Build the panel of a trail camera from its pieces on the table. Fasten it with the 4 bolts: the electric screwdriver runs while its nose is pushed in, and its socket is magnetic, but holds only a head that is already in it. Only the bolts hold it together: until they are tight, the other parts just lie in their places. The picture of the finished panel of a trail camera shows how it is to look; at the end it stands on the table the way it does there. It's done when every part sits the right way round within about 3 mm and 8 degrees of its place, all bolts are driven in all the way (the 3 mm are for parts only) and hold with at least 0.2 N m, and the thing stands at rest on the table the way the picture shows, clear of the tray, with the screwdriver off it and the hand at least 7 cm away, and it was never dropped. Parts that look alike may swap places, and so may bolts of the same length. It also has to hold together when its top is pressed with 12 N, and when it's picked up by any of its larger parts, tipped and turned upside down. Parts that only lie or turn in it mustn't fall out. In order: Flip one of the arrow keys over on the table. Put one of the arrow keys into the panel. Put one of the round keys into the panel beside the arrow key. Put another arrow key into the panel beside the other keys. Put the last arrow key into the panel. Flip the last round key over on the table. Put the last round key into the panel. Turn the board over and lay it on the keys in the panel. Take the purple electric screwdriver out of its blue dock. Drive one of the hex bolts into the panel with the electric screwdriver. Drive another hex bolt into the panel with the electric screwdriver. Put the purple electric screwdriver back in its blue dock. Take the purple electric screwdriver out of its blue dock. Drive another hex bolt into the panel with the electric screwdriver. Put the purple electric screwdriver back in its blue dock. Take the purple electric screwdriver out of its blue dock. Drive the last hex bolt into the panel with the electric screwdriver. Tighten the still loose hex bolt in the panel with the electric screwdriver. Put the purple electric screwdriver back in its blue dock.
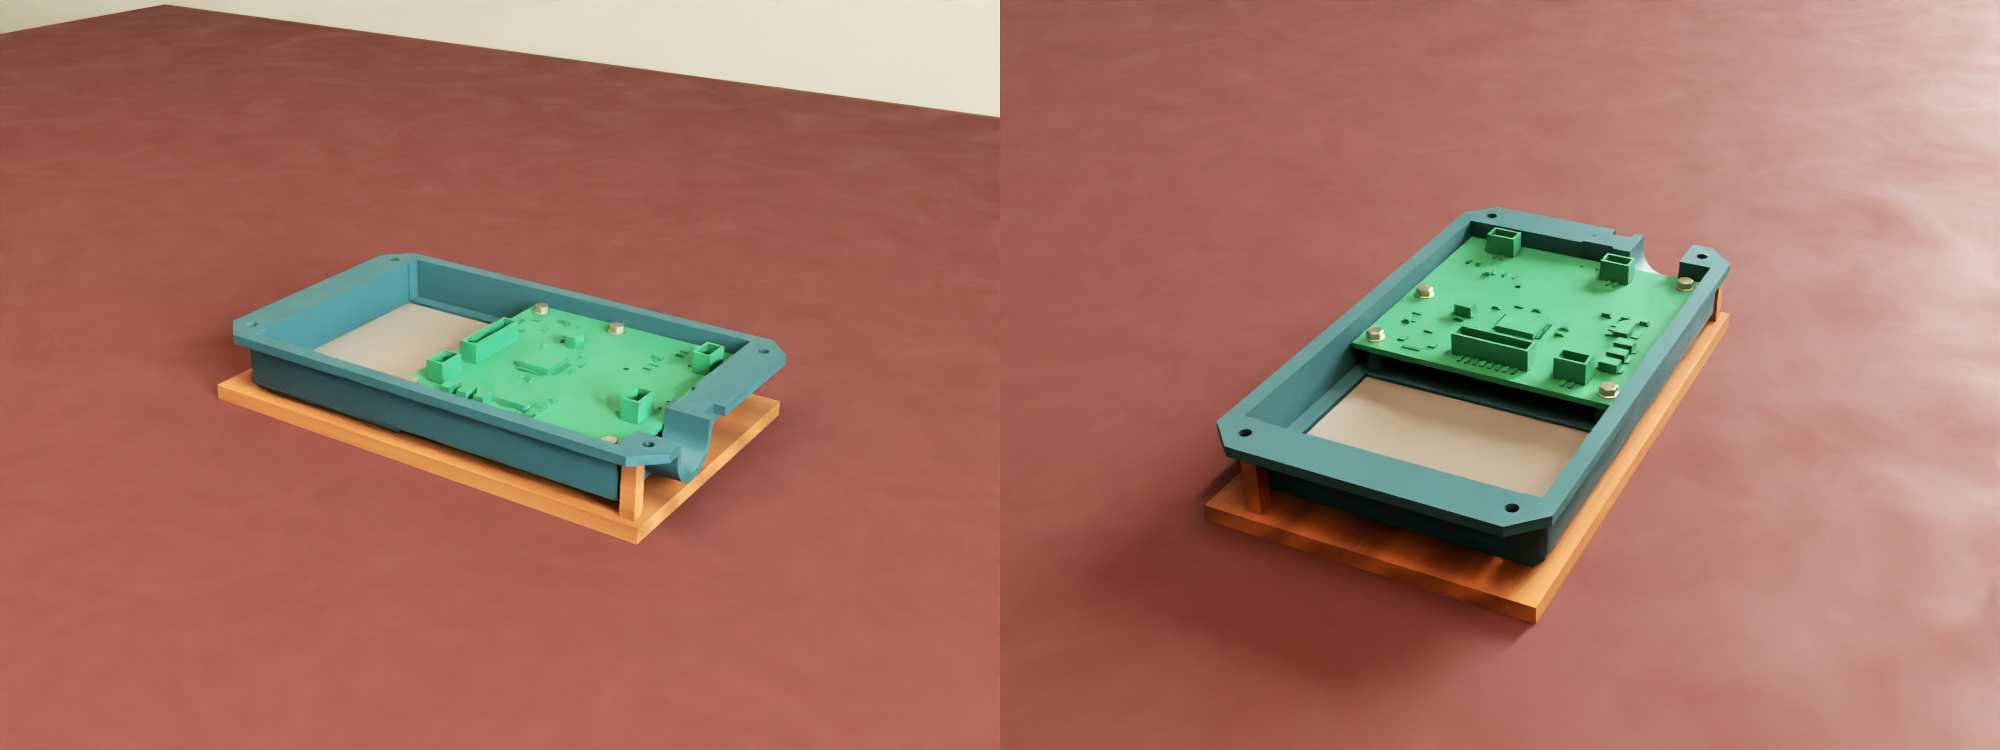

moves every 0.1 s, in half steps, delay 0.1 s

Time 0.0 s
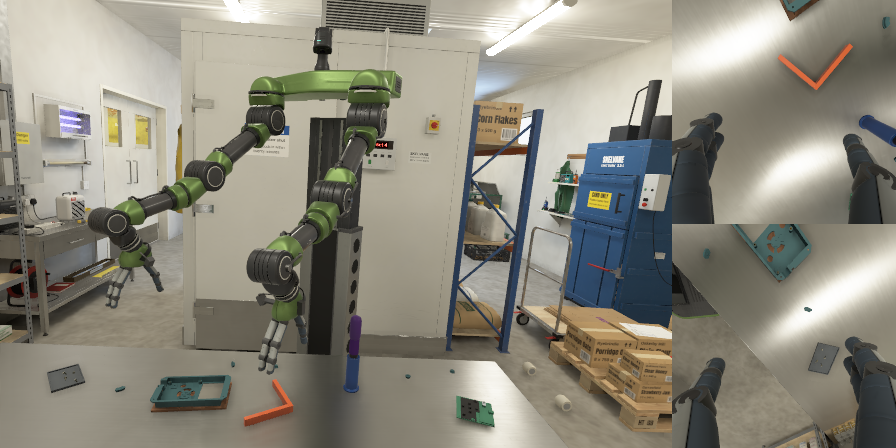C510 R359603500500600500453500412126t500425646i512574647m488574647e389516556 L476610446500600500547500588126t500575645i512426647m488426647e497524506

R504496505 L502496504
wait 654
B500500501
B500500509
B500500522
R504496505 B500500536
B500500549
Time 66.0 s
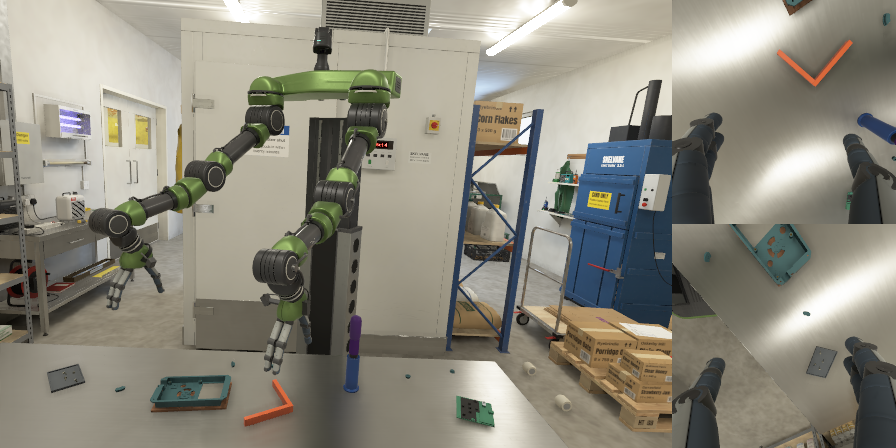C510 R362603497500600500455500410126t500425646i512574647m488574647e391516554 L481610446500600500545500589126t500575645i512426647m488426647e501524507

B500500560
B500500568
B500500572
B500500574
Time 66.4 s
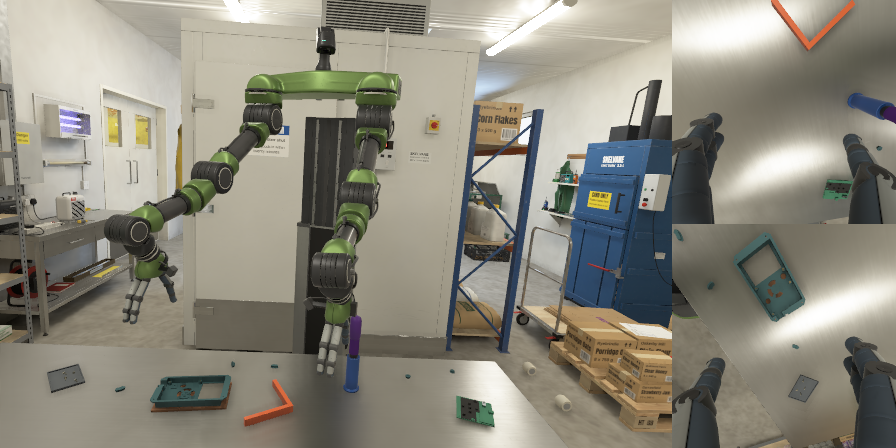C510 R384603477500600500471500404126t500425646i512574647m488574647e403516539 L510610447500600500529500596126t500575645i512426647m488426647e519524511

B500500573
B500500568
B500500559
B500500549
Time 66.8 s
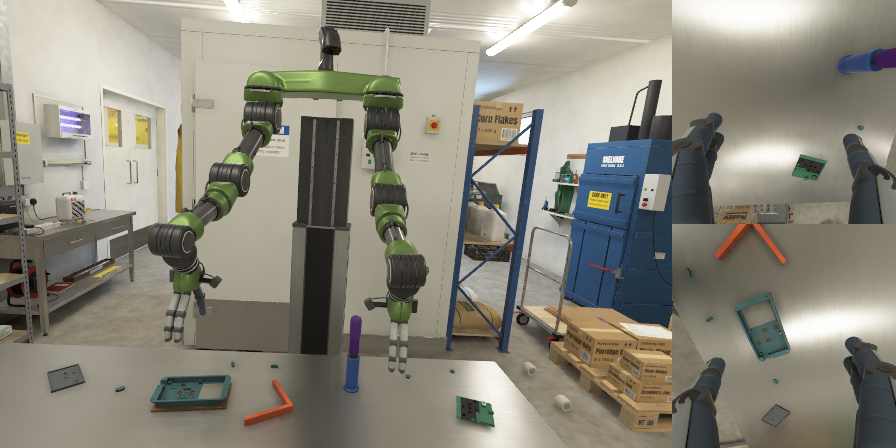C510 R416603459500600500492500400126t500425646i512574647m488574647e421516523 L545610457500600500508500600126t500575645i512426647m488426647e540524521

B500500537
L496496505 B500500523
hold
hold
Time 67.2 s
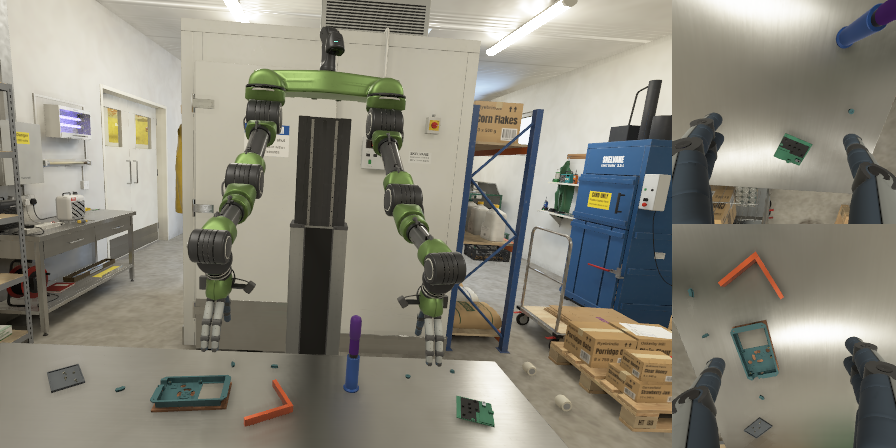C510 R435603453500600500504500400126t500425646i512574647m488574647e432516517 L563610465500600500496500600126t500575645i512426647m488426647e551524528

hold
hold
hold
hold
